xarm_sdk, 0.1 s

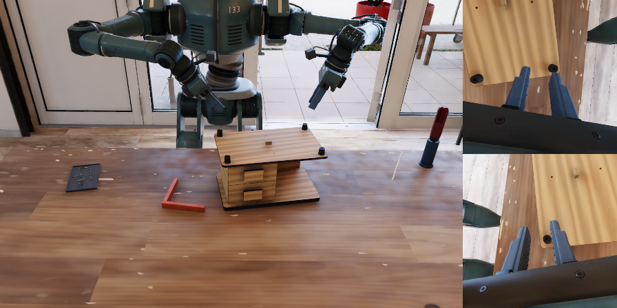R 412 18 274, -17 61 -77, 97 26 0, 27. L 399 303 277, -6 -37 -93, -99 17 0, 26. Base. Camera 1469 74 753, -85 -1 -53, -2 100 0
right.set_servo_cartesian([412.5, 17.6, 274.4, 180.0, -39.5, 105.2])
right.set_gripper_position(209)
left.set_servo_cartesian([399.4, 303.3, 276.8, -179.9, -22.3, -99.8])
left.set_gripper_position(204)
base.move(0.0, 0.0, 0.0)

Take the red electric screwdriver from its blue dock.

right.set_servo_cartesian([412.6, 17.7, 274.4, 179.9, -39.7, 105.2])
left.set_servo_cartesian([399.6, 303.3, 276.7, -179.9, -22.3, -99.8])
base.move(0.0, 0.1, 0.0)
